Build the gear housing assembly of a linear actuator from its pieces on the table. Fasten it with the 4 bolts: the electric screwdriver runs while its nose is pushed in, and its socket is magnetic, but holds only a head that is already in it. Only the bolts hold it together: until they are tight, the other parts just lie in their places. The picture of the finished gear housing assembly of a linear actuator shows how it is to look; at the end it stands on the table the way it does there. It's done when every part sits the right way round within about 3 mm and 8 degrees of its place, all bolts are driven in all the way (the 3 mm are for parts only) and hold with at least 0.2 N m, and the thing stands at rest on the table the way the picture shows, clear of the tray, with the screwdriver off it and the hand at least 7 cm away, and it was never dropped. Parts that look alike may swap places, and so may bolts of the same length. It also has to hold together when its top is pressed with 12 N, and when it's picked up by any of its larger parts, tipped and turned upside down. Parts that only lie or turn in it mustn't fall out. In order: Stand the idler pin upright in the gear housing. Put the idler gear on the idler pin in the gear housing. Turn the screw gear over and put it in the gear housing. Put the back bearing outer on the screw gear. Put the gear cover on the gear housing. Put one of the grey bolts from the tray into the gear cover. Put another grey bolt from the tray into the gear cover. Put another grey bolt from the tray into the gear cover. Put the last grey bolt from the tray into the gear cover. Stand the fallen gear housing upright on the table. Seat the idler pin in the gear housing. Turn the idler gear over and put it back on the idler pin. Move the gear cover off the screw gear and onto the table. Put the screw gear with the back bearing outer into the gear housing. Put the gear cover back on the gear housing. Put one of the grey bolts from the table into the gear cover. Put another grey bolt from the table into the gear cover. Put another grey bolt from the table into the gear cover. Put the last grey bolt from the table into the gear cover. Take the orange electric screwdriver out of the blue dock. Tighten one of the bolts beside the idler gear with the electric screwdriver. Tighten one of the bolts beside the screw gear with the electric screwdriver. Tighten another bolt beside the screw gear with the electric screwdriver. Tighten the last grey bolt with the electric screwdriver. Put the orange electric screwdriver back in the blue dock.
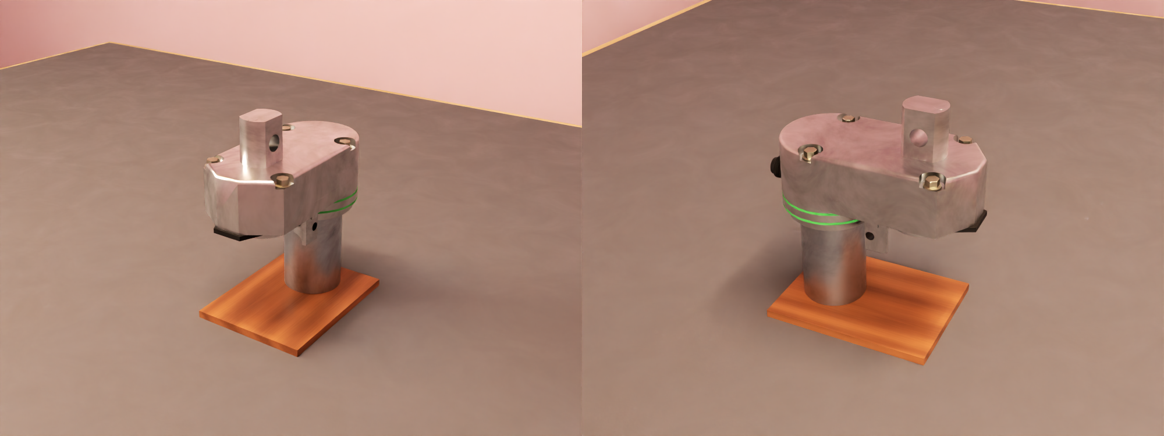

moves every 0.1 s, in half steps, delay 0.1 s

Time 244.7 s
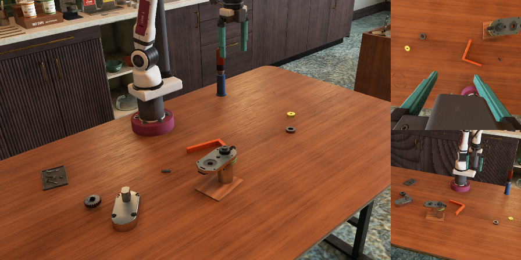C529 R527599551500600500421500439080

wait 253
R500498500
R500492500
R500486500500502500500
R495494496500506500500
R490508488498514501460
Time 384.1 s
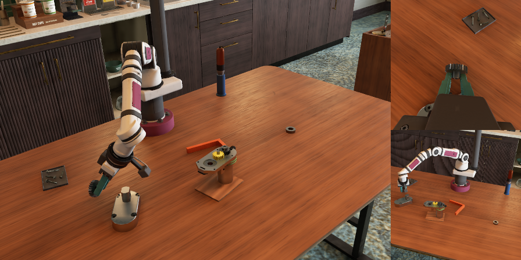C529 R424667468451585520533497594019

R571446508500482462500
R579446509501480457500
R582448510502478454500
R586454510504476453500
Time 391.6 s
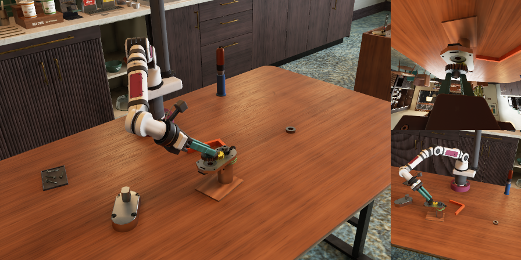C529 R503647479568561541449499586019

R496510498
R499510498
R500510500
R500510500
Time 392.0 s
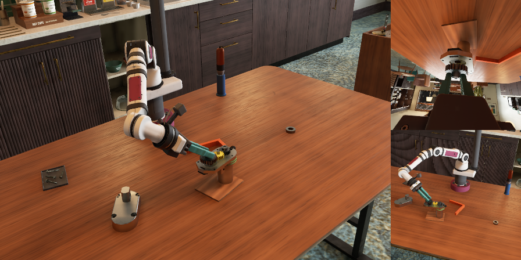C529 R503649479568561541449499586019

R500508500
R501508502
R502506503
R502504503
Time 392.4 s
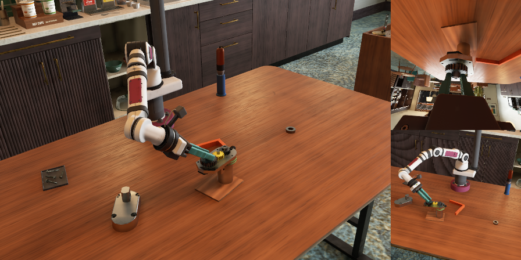C529 R503651479568561541449499586019

R502502503
R502502503
R503502501
R502502499
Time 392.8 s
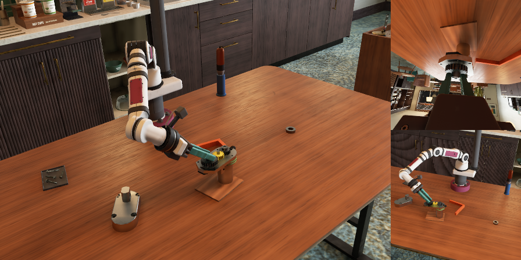C529 R503652480568561541449499586019

R500502500
hold
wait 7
R500500500500500500514
R500500500500500500511
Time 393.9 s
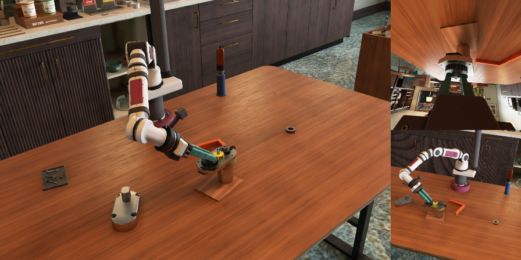C529 R503652480568561541449499586019

hold
hold
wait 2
R500498500
R497492499
